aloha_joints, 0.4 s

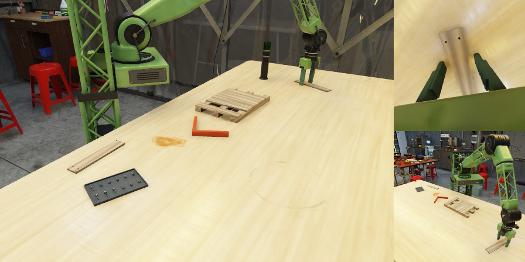R joints -2 60 89 0 31 74, 960 39 5, 0 0 -100, 95 30 0, 62. Torso joints 688. Base. Camera -40 -1286 506, 25 85 -45, 96 -28 0
[-0.043, 1.046, 1.546, 0.005, 0.547, 1.298, 0.60, 0.688, 0.000, 0.000, 0.000]

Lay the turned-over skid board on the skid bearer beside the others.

[-0.043, 1.046, 1.545, 0.004, 0.548, 1.298, 0.21, 0.688, 0.000, 0.000, 0.000]
